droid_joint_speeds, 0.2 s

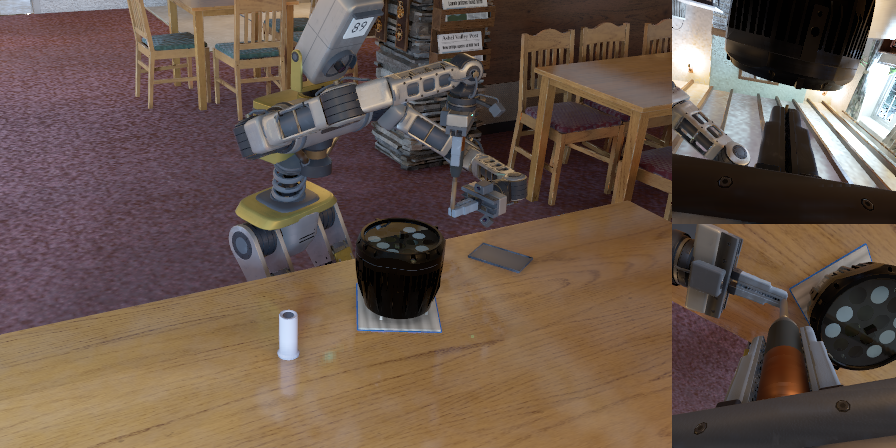R joints 118 1 -93 63 117 -100 40, 451 42 347, -1 0 -100, 41 -91 -1, 31. L joints 49 38 -51 83 141 -70 97, 453 53 206, -20 -98 -8, 98 -20 0, 2. Torso joints 365. Base. Camera 1382 -1405 991, -60 67 -44, 74 68 2

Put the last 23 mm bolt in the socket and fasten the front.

[-0.06, 0.01, 0.09, 0.01, -0.09, -0.04, -0.54, 1.00, 0.00, 0.00, 0.00, 0.00, 0.00, 0.00, 0.00, 0.84, 0.001, 0.000, 0.000, 0.00]
